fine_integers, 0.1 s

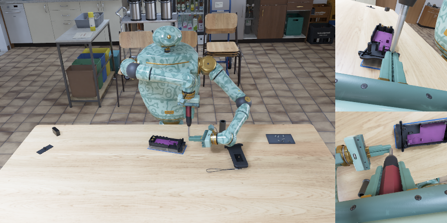R 433 126 217, -3 0 -100, -14 -99 0, 30. L 433 137 68, -25 -95 -17, -97 26 0, 1. Base. Camera 1936 128 1078, -87 -7 -48, -6 100 -4
43289,12585,21679,-31318,2239,471,2955,43293,13709,6794,11227,-14606,9463,133,0,0,0

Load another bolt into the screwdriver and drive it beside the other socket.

43248,12622,21125,-31304,2242,467,0,43302,13673,7031,11176,-14536,9506,38,9,-6,-1
